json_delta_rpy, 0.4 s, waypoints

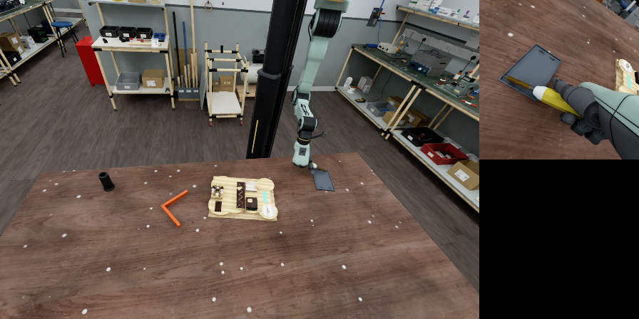R 245 -264 770, -17 40 -90, 41 -81 -43, 0, tips 80 114 95, 28 41 85, 7 39 70, -16 37 60. Base. Camera 408 -1215 1592, -37 64 -68, 82 57 9

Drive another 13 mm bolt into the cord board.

{"arm": {"position": {"x": -2.7, "y": -1.7, "z": 0.3}, "rotation": {"roll": -0.1, "pitch": 0.3, "yaw": 0.7}, "thumb": {"thumb_x": -1.6, "thumb_y": -0.2, "thumb_z": 0.6}, "index": {"index_x": 0.3, "index_y": 0.2, "index_z": -2.7}, "middle": {"middle_x": -0.1, "middle_y": 3.9, "middle_z": -1.2}, "ring": {"ring_x": 0.0, "ring_y": 4.7, "ring_z": -1.6}}, "base": {"forward": 0.0, "left": 0.0, "turn_left": -0.1}}
